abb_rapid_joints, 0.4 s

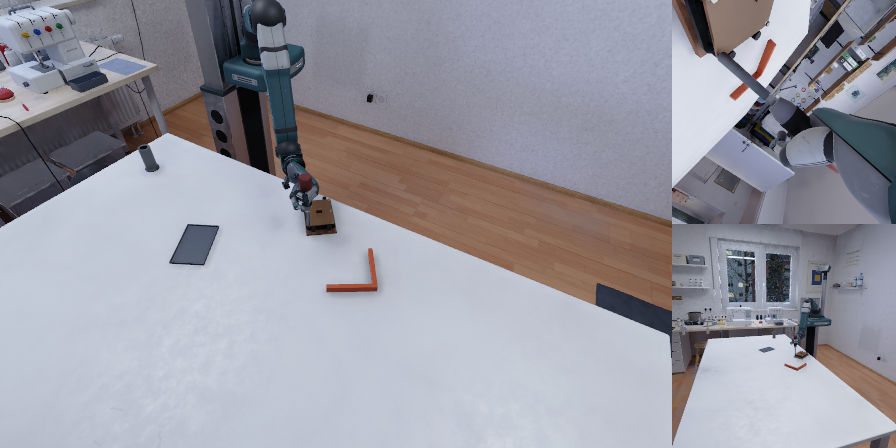R joints 46 63 94 -69 -86, 538 -541 154, 12 -99 -3, 99 12 7, 0, tips 35 65 102, 21 40 65, 6 40 64. Torso joints 641. Base. Camera 942 -1101 780, -31 63 -71, 89 46 2
MoveAbsJ [46.0,63.4,94.4,-68.9,-85.8], vmax, fine, tool0;
g_MoveTo 0.0;
Set_thumb [34.7,64.8,102.4];
Set_index [20.5,39.7,64.5];
Set_middle [5.7,40.0,63.5];
Set_torso [640.6];
Set_base [0.0,0.0,0.0];

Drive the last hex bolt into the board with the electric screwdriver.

MoveAbsJ [44.7,64.1,96.2,-76.3,-91.3], vmax, fine, tool0;
Set_thumb [34.2,65.6,102.0];
Set_index [22.0,48.8,58.6];
Set_middle [5.5,45.1,58.6];
Set_base [0.2,0.0,0.0];
